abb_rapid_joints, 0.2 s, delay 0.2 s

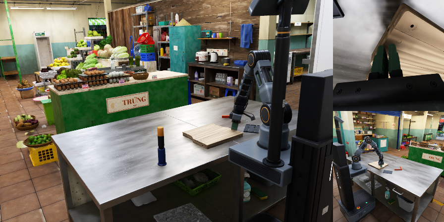R joints 23 31 119 21 27 -81, 447 -133 809, 13 11 -98, -64 77 0, 6. Torso joints 455. Base. Camera -700 1111 1415, 81 -51 -28, -54 -84 -4
MoveAbsJ [23.2,31.4,118.7,20.5,26.7,-80.6], vmax, fine, tool0;
g_MoveTo 6.1;
Set_torso [455.0];
Set_base [0.0,0.0,0.0];

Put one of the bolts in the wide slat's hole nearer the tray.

MoveAbsJ [23.1,31.9,118.5,20.9,26.4,-80.9], vmax, fine, tool0;
g_MoveTo 0.3;
